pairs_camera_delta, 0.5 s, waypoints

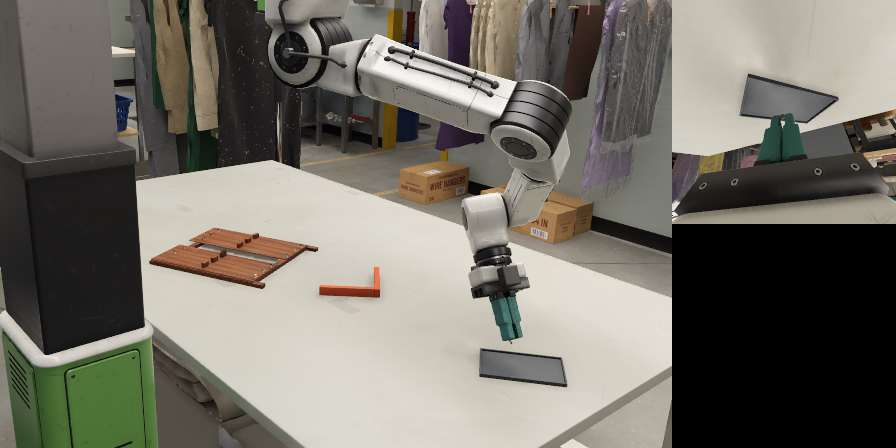R 316 196 1298, 18 95 -25, 93 -8 36, 6. Base. Camera 644, 3 -95 -32

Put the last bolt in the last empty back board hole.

position x=-97 y=-38 z=+47 rotation rx=+20.0 ry=-25.1 rz=+5.2 grip=-6 | base forward=+0 left=+0 turn_left=+0.0
